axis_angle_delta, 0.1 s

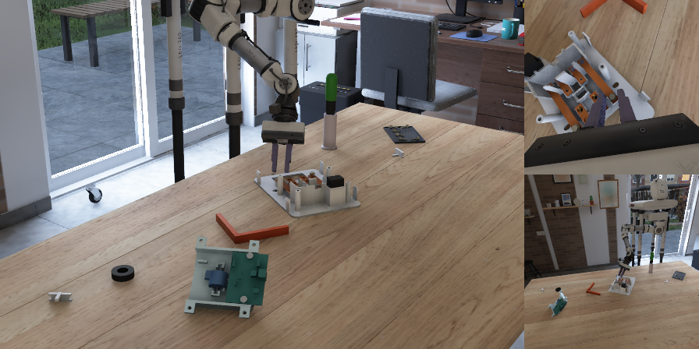R 571 -508 57, 31 -53 -79, -86 -51 1, 21. Base. Camera 1671 -1985 779, -57 73 -37, 79 62 0

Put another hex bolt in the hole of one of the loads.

position: 0.0 0.1 0.3
base: 0.0 0.0 0.0
